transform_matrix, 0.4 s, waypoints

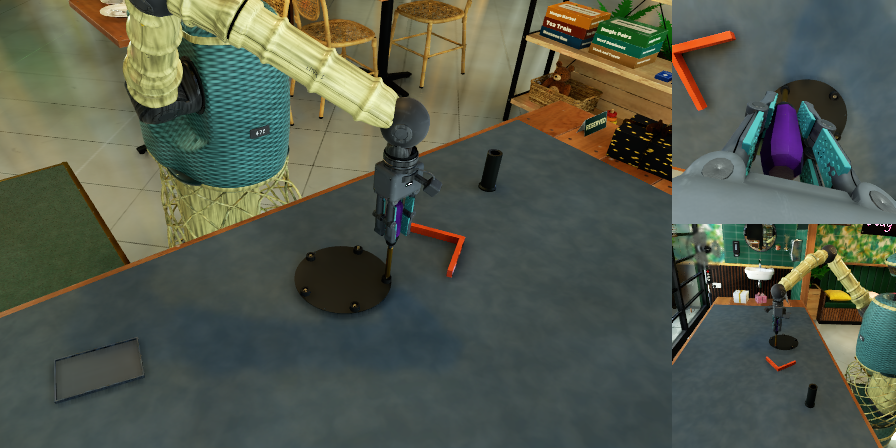R 778 -20 158, -1 1 -100, 6 -100 -1, 28. Camera 1401 -633 830, -63 48 -61, 58 81 3
matrix: 0.998 0.059 -0.011 0.778 0.059 -0.998 0.012 -0.020 -0.010 -0.013 -1.000 0.158; gripper: 0.028

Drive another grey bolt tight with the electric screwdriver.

matrix: 0.998 0.059 -0.019 0.777 0.059 -0.998 0.012 -0.021 -0.018 -0.013 -1.000 0.153; gripper: 0.000
